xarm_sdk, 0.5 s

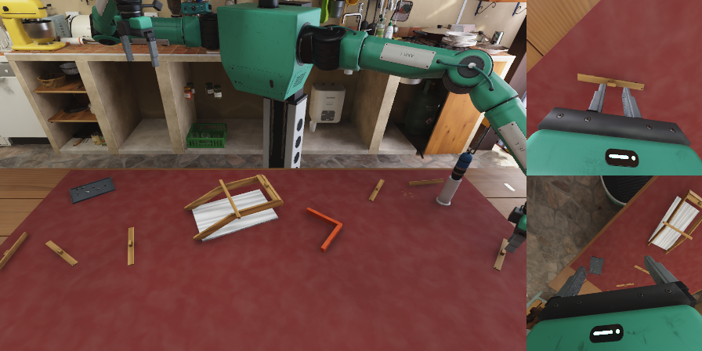R 444 -231 464, 0 0 -100, 0 100 0, 110. L 197 933 56, 0 0 -100, 97 -22 0, 32. Base. Camera 1039 583 700, -69 -41 -60, -52 85 1
right.set_servo_cartesian([444.3, -230.9, 463.6, -179.9, -0.2, -179.9])
right.set_gripper_position(850)
left.set_servo_cartesian([197.5, 933.3, 55.9, -179.9, 0.1, 77.1])
left.set_gripper_position(244)
base.move(0.0, 0.0, 0.0)

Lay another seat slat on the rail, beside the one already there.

right.set_servo_cartesian([443.6, -231.1, 463.7, -179.9, -0.2, -179.9])
left.set_servo_cartesian([195.8, 933.4, 48.7, -179.8, -0.1, 77.4])
